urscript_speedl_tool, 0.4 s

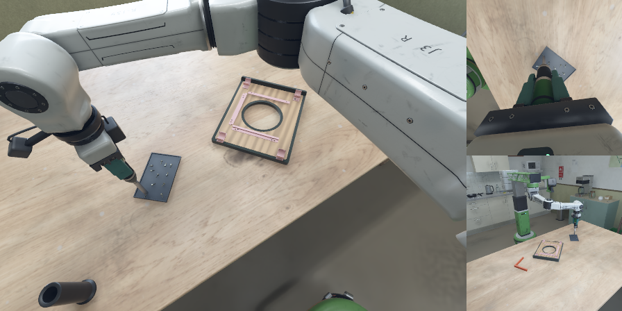R -243 393 208, 1 100 -1, -61 1 79, 31. Base. Head -31 59. Camera 561, 0 86 51, 100 0 0

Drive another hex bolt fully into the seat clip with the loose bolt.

speedl(in_tool([0.008, 0.004, 0.001, 0.00, 0.00, 1.36]), a=5)
rq_move(254)
set_base([0.000, 0.000, 0.000])
set_head([0.00, 0.00])
